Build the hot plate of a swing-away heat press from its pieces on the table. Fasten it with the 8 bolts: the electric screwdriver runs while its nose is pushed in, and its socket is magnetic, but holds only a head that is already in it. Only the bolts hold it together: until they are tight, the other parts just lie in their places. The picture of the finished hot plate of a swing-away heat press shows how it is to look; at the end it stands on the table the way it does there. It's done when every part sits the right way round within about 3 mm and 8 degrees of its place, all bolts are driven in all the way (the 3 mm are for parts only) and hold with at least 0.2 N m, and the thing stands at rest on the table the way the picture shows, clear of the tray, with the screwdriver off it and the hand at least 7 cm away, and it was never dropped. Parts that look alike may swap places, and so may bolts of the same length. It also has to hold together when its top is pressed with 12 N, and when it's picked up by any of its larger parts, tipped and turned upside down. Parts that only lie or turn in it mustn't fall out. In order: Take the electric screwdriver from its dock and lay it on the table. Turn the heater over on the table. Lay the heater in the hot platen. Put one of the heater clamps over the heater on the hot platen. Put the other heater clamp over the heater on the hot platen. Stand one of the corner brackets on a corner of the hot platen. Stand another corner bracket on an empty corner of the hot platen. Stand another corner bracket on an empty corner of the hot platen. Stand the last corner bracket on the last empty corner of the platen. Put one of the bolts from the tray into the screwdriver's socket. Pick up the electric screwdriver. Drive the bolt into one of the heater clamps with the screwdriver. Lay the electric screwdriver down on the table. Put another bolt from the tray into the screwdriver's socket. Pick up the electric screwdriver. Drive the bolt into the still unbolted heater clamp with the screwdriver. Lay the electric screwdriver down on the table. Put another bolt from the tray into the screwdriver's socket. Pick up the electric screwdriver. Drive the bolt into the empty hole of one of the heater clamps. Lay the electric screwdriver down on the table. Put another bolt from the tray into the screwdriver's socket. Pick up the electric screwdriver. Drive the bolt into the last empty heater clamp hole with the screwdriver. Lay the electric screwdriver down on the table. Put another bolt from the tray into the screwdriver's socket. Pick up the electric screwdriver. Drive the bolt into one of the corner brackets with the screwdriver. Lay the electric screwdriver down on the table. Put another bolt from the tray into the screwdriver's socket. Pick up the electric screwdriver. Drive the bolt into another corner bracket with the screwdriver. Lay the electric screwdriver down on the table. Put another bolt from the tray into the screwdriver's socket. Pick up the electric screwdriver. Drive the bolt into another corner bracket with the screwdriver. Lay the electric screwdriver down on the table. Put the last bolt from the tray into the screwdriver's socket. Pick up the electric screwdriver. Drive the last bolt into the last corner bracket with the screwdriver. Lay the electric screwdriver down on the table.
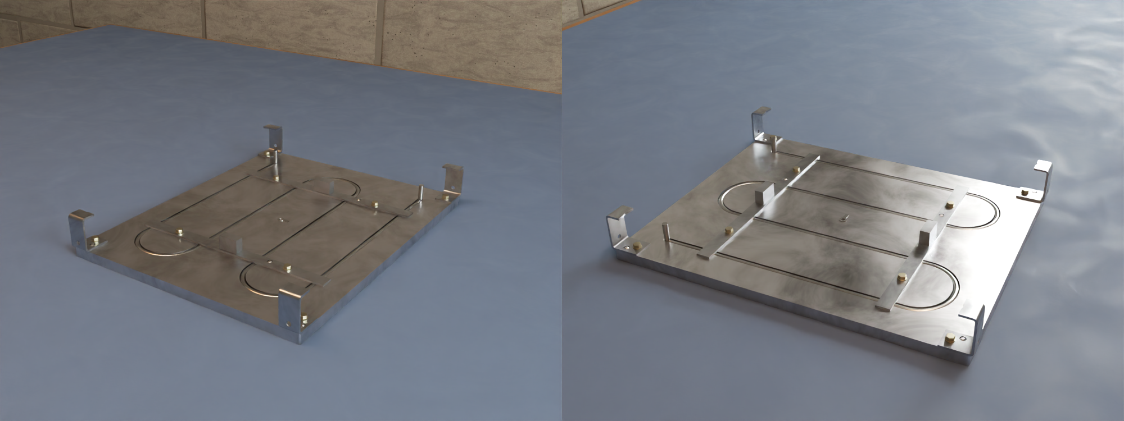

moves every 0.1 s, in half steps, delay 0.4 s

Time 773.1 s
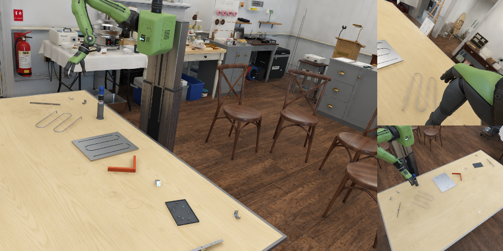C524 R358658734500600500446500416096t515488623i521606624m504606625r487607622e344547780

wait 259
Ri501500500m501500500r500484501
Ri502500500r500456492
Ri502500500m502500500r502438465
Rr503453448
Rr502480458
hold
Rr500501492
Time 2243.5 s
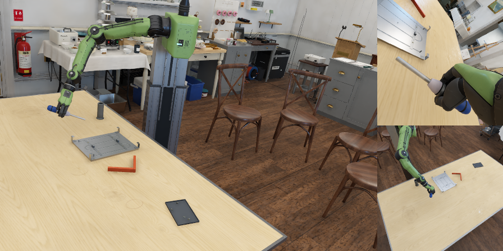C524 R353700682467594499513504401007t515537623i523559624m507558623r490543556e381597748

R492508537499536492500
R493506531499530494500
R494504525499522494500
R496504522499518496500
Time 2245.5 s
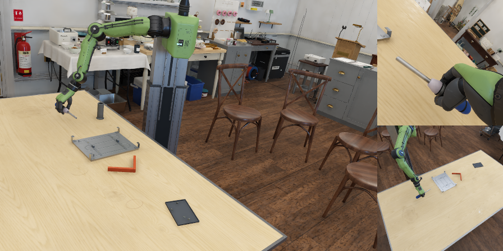C524 R348707708494599510434504425007t515537623i523559624m507558623r490543556e380595755

R497500520496516497500
R500500512496512499500t502520492
hold
hold
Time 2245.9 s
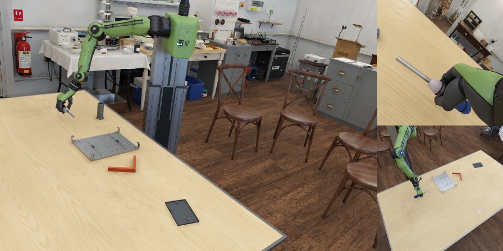C524 R348708712498600508425504434007t515537623i523559624m507558623r490543556e380595756

hold
hold
hold
B497500503
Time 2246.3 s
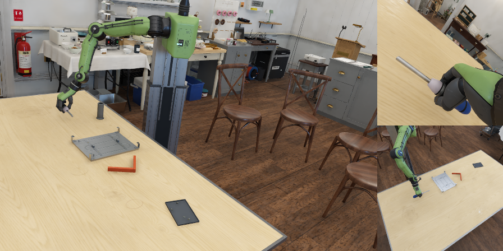C524 R348708714499600507421503439007t516537623i523559624m507558623r490543556e380595757

R505496493500498500500 B488500511
R516494478498494500500 B474499525
R526492464496490499500 B460499538
R536492457496488501500 B449498548
R535494461496488501500 B441497555
R534496467496490499500 B438497560
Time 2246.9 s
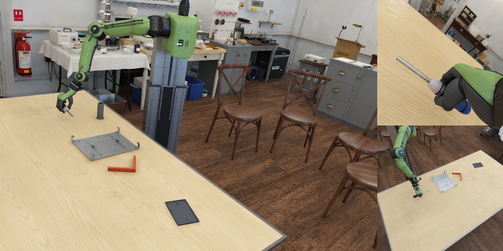C524 R348708714499600507422503438007t516537623i523559624m507558623r490543556e380594757

R522496477498494500500 B438497558
B443497554
R496500501 B451498546
R480502513502504500500m498489493 B463499534
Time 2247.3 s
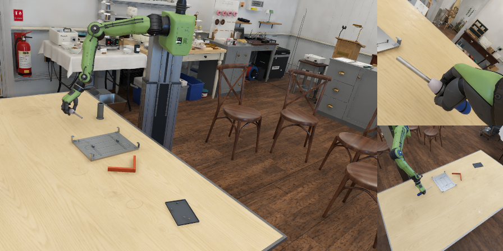C524 R359707706497600504436501423007t516537623i523559624m507558623r490543556e378595758

R464504522502510500500 B477499521
R457504527502512500500m499488493
R456504531504512501500
R463502526504510501500t501520492
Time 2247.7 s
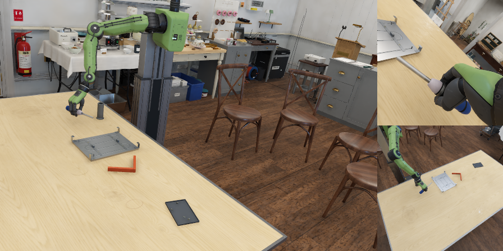C524 R367707705497600503452501412006t516537622i523559624m507558623r490543556e376595761

R476500520m498489494
R488498512500504500500
hold
R500498500500500502500
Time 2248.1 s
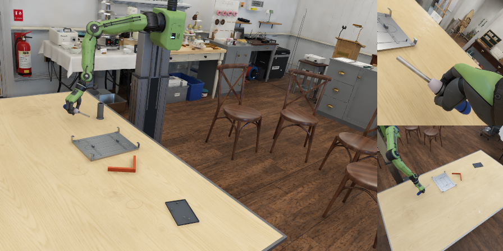C524 R360708712497600505448503414006t516537623i523559624m508558622r490543556e374595764

hold
hold
hold
hold
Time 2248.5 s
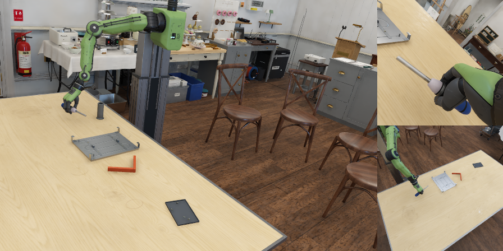C524 R357708714497600506445503417006t516537623i523559624m507558622r490543556e374594765

hold
hold
hold
hold
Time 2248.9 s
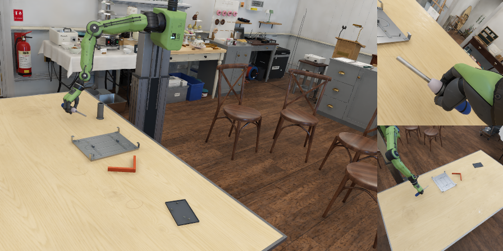C524 R357708714497600506445503416006t516537623i523559624m507558622r490543556e374595765

hold
hold
hold
hold
hold
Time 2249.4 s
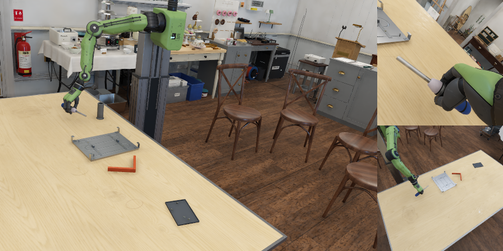C524 R357708714497600506445503416006t516537623i523559624m507558622r490543556e374595765

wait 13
Ri498489496
hold
hold
Ri499490496
hold
hold
hold
hold
Rt500520492
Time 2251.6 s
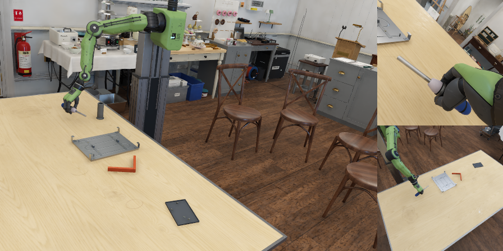C524 R357708714497600506445503416006t516537622i522559624m507558622r490543556e374595765

hold
hold
hold
Ri499491497
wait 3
